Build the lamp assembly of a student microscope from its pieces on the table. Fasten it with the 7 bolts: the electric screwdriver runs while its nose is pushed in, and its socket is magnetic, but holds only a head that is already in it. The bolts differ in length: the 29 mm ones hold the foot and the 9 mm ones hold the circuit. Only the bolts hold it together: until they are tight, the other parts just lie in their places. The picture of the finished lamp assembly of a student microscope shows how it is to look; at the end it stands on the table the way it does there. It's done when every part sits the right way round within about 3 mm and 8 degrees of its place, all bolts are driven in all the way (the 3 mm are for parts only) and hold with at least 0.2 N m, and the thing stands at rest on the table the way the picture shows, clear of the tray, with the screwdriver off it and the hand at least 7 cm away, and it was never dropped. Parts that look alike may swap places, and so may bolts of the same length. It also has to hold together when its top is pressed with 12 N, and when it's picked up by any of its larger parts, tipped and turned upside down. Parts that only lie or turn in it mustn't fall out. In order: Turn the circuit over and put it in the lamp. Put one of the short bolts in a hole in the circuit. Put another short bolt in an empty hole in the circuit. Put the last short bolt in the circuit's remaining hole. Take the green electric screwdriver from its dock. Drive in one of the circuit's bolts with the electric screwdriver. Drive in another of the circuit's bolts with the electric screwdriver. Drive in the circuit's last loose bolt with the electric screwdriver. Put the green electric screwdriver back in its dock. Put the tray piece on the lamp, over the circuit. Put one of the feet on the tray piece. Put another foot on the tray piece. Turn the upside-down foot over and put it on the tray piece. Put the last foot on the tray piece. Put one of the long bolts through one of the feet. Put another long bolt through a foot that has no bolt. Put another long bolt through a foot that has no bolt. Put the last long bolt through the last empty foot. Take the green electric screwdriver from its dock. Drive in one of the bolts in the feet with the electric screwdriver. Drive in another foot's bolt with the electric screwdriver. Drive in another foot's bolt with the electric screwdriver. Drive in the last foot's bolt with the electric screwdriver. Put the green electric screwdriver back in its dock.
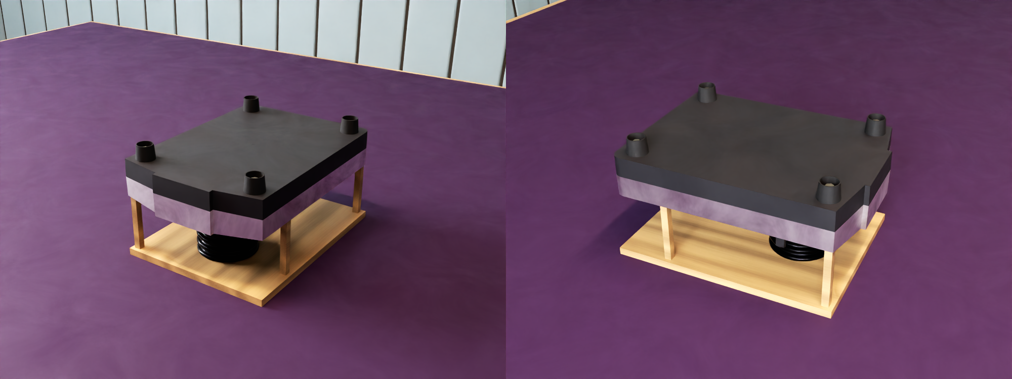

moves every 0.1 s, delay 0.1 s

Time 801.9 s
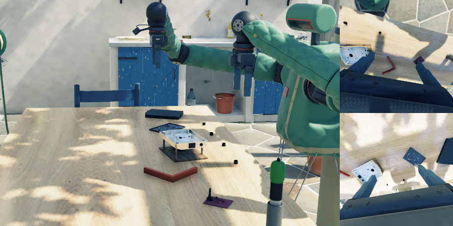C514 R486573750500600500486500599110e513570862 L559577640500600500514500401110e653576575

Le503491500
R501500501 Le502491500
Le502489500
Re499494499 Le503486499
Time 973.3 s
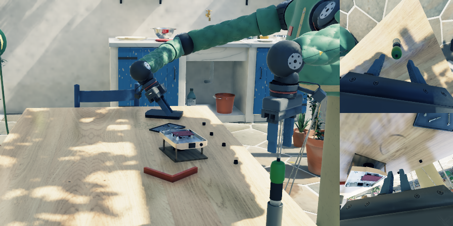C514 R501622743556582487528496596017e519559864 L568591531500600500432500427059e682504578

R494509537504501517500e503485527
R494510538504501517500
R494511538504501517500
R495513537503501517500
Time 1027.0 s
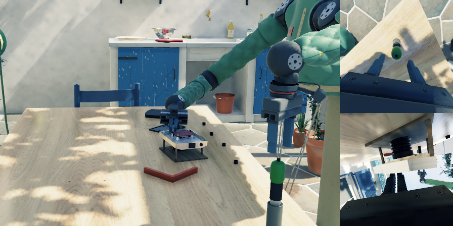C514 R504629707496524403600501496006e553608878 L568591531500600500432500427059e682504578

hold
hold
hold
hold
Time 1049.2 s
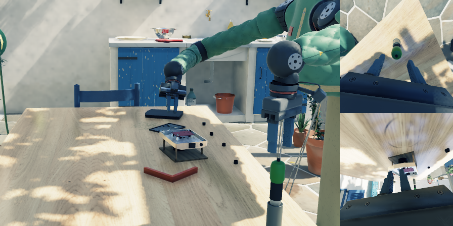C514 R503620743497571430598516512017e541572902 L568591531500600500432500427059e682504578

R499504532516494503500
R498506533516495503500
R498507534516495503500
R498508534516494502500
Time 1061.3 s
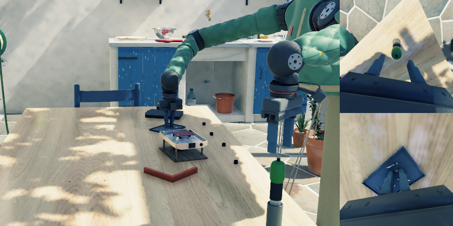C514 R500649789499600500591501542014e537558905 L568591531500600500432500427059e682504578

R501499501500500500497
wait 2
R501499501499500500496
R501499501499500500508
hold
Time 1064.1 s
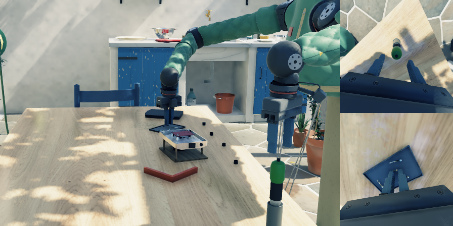C514 R499645787499600499581501559012e535555904 L568591531500600500432500427059e682505578

R499499496500482500500
R499501497500485500500
R499503497500489500500e494499490
R500505498500493500500
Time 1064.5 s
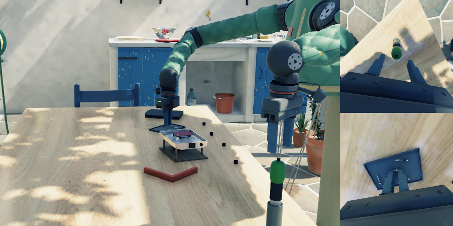C514 R498645785500600500563501577012e534555901 L568591531500600500432500427059e682505578

R500507500500497500500
R501506502
R501502502
R501500501
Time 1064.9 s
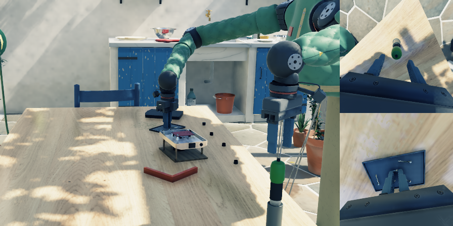C514 R498648784500600500558500581012e533555900 L568591531500600500432500427059e682505578

R501499501500500500515
R501499501500500500506
hold
hold
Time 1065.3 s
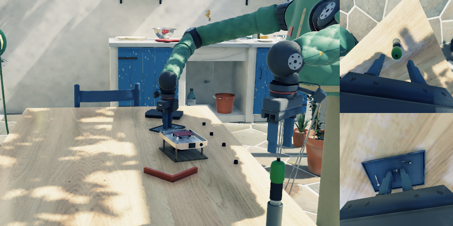C514 R498649784500600500558500581017e533555900 L568591531500600500432500427059e682504578

hold
R500497501
R500495501
R500491500
R501488500
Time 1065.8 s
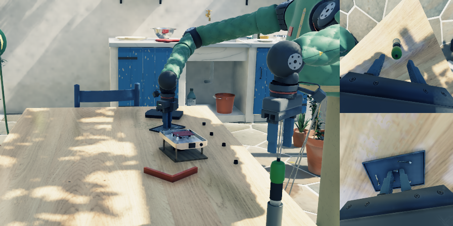C514 R498648784500600500558500581018e533555900 L568591531500600500432500427059e682504578

R501488501
R501491502
R500494502
R500497501
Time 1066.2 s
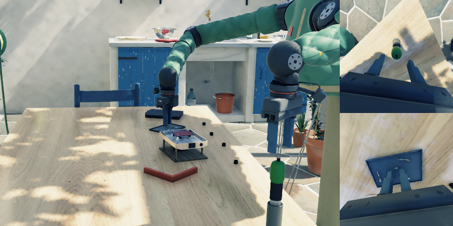C514 R498644784500600500558500581018e533553901 L568591531500600500432500427059e682504578

hold
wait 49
R501498501
R501497501498501501500
R501497501497504501500
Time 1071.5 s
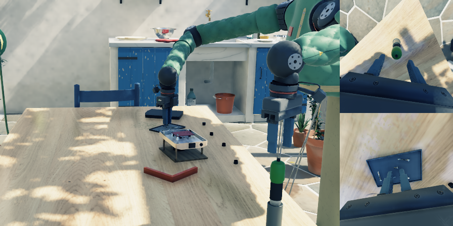C514 R498643784500600500558500581018e533553901 L568591531500600500432500427059e682504578

R502496502495507502500
R502495502494510503500e506502509
R502495504493512503500
R502494503491513504497
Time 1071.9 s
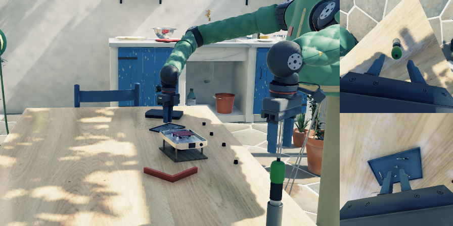C514 R498642785496600493566507575018e536553905 L568591531500600500432500427059e682504578

R502494503491513504508
R501495504491514503500
R502496503491513503497
R501496503490513503500e511505513
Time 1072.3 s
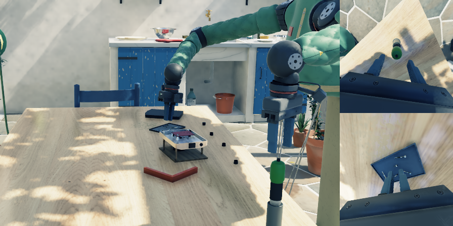C514 R499640786489598482579520558015e542556913 L568591531500600500432500427059e682505578

R502497503489513502500
R502497503489512502500
R502497504489512501500
R502497504489513501500
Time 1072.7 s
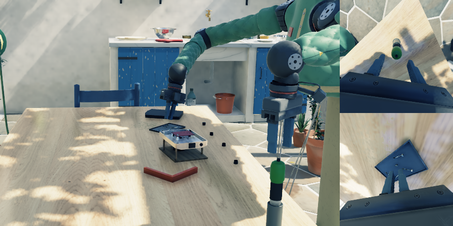C514 R499639787480593470587531538011e549558920 L568591531500600500432500427059e682505578

R502497504489513501500
R502498503489512500500
R501499503489512500500
R502499503488512500500
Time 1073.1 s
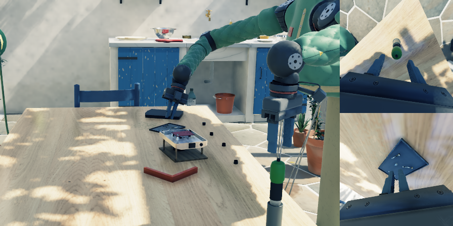C514 R500638788473588460592536515011e557562926 L568591531500600500432500427059e682505578

R502498503487511499500e519515509
R502498504487511499500e523520509
R502499504488510499500e524524507
R502500503488510499500e524527506
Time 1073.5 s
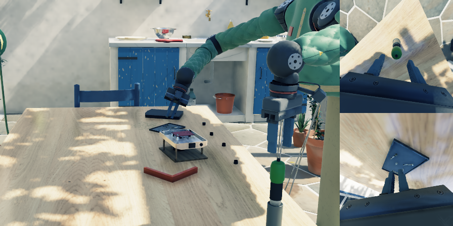C514 R500638789466580450593535492011e566568931 L568591531500600500432500427059e682505577

R501500503489509499500e526531503
R501500503491507499500e528535500
R501500503491507498500e530537498
R502500503490508498500e532537497
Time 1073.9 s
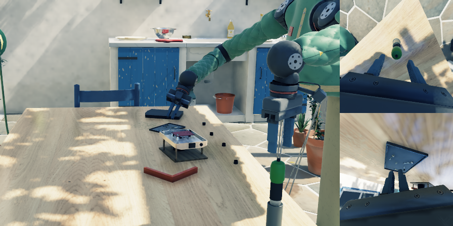C514 R501638790460572443592531475011e579580933 L568591531500600500432500427059e682505577

R502500503489508498500e534537495
R502501504488508498500e534537494
R502502504487508497500e535536492
R502503503486508497500e535534490
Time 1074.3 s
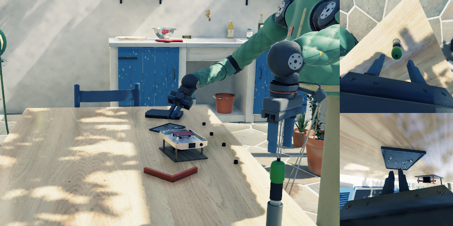C514 R501639791455563437589522459011e594595932 L568591531500600500432500427059e682505577

R501503504486508497500e534531489
R502503504487507497500e530528488
R502502503489506497500e526523489
R501502503492505498500e519519489
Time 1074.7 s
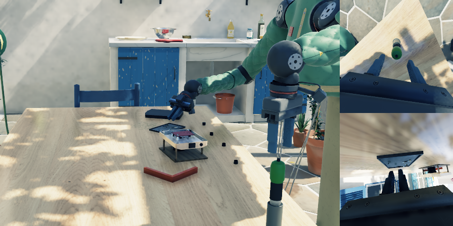C514 R502640793451552430584508446011e610608928 L568591531500600500432500427059e682505577

R501502502494504499500e514516490
hold
hold
hold
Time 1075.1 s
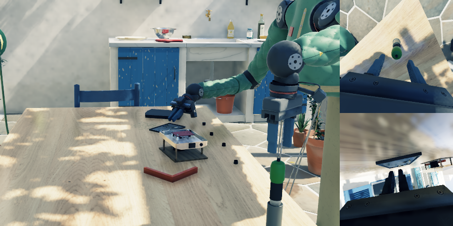C514 R502642793448547429581501441011e616614925 L568591531500600500432500427059e682506577

hold
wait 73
R500499500e501506493
R500500499e503511489
R498502496e503515486
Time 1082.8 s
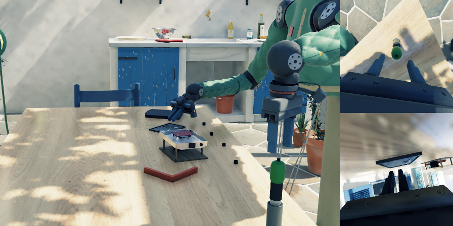C514 R502641793448547429581501441011e617614925 L568591531500600500432500427059e682505577

R496504493e502518481
R494504491500501500500e503521477
R493505490e505525472
R494506491e506525471
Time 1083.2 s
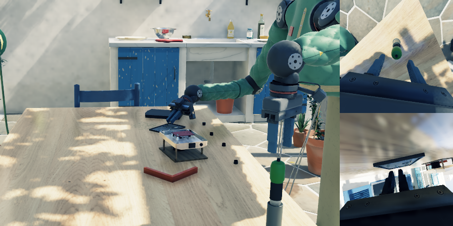C514 R500643790447547429581501441011e619621918 L568591531500600500432500427059e682505577

R495505492499501500500e504520475
R497504494e503515480
R497503497e503513483
R498502499e503511484
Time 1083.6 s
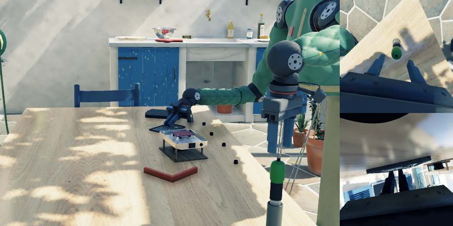C514 R497646786447546429580500440011e621629908 L568591531500600500432500427059e682505577

R500501499e504511485
R500499500
Re500505492
hold
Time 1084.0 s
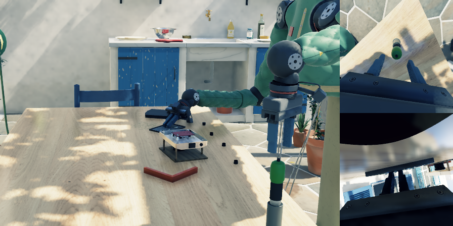C514 R497647786447546429580500440011e623633904 L568591531500600500432500427059e682505577

hold
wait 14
R501499501500500500488
hold
hold
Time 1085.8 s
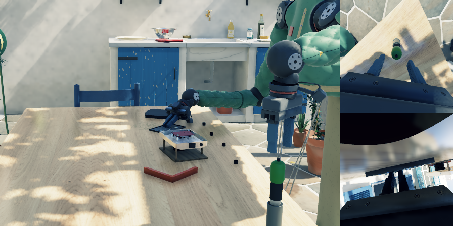C514 R497647786447546429580500440011e624634903 L568591531500600500432500427059e682505577

hold
hold
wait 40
R500498501e499504493
R500496501e502507489
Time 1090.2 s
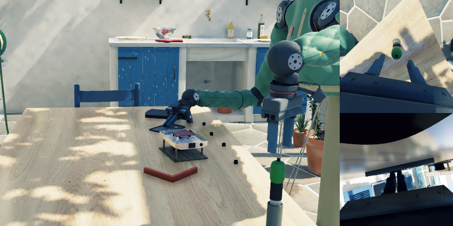C514 R497647786447546429580500440006e624634903 L568591531500600500432500427059e682505577

R501492501e503508487
R501489500500500500500e503509486
R501488499501499501500e503511481
R501486497503498502500e503513477
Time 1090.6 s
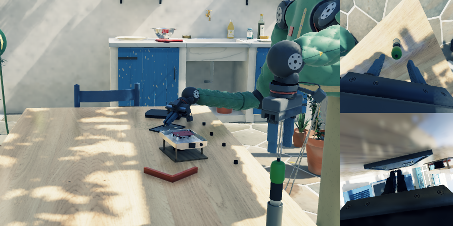C514 R496644786447547429580501440006e626636899 L568591531500600500432500427059e682505577

R503486493506497504500
R505486489508495506500
R506487487510493507500
R507488485512492508500
